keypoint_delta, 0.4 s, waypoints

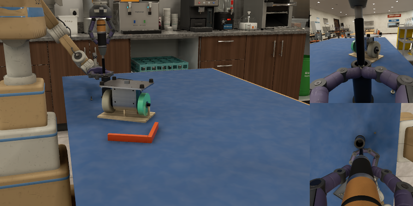R -226 134 1448, 1 100 0, -99 1 -17, 30, tips 0 -23 146, 0 23 146. L -222 286 1442, 44 0 -90, -90 1 -44, 0, tips 0 7 130, 0 -6 130. Base. Camera 1139, 0 27 96, 100 0 0

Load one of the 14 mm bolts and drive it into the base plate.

R501500497485500498513500503t500525489i500465483 L500499500t500497499i500512490 B500500500
